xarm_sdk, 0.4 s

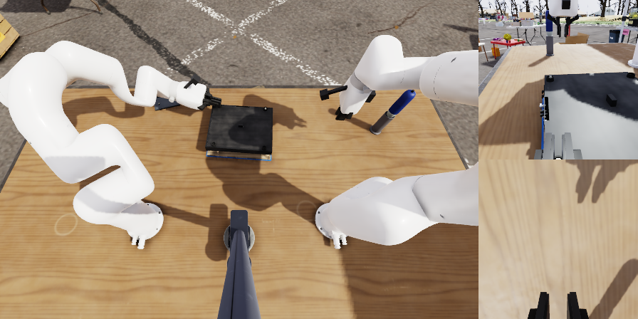R 418 -376 150, 1 0 -100, 99 -13 1, 15. L 521 98 95, -17 -97 -18, -98 18 0, 6. Head 0 63. Camera -97 0 788, 45 0 -89, 0 -100 0
right.set_servo_cartesian([418.5, -376.4, 149.8, 179.5, -0.1, 82.8])
right.set_gripper_position(143)
left.set_servo_cartesian([521.4, 98.4, 95.5, -179.8, -79.7, -100.4])
left.set_gripper_position(58)
head.move(-0.1, 63.0)

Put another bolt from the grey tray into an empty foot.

right.set_servo_cartesian([418.4, -376.5, 149.8, 179.5, -0.1, 82.8])
left.set_servo_cartesian([520.4, 98.5, 95.5, -179.9, -79.7, -100.3])
left.set_gripper_position(194)
head.move(-0.2, 63.0)
